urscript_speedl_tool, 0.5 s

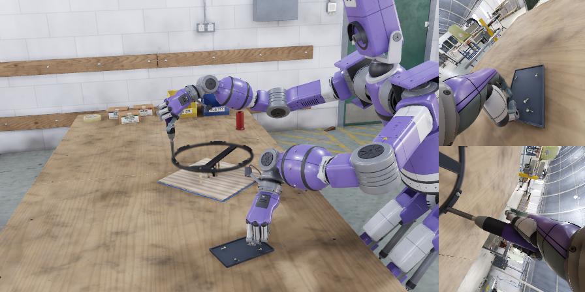R -243 389 1495, -90 40 19, -18 5 -98, 0, tips 66 96 79, 21 40 86, 5 32 75, -11 25 58. L 79 625 1015, 0 100 0, 44 0 90, 4, tips 18 -33 106, 18 -60 108, 6 -44 74, -10 -41 66. Base. Camera 646, -1 32 95, 100 4 0

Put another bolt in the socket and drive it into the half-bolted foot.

speedl(in_tool([0.003, 0.003, 0.001, 0.00, 0.00, 0.00]), a=5) # right
rq_move(255) # right
set_thumb([0.000, 0.000, 0.000]) # right
set_index([0.000, 0.000, 0.000]) # right
set_middle([0.000, 0.000, 0.000]) # right
set_ring([0.000, 0.000, 0.000]) # right
speedl(in_tool([0.000, 0.000, 0.000, 0.00, 0.00, 0.00]), a=5) # left
rq_move(244) # left
set_thumb([0.000, 0.000, 0.000]) # left
set_index([0.000, 0.000, 0.000]) # left
set_middle([0.000, 0.000, 0.000]) # left
set_ring([0.000, 0.000, 0.000]) # left
set_base([0.000, 0.000, 0.000])
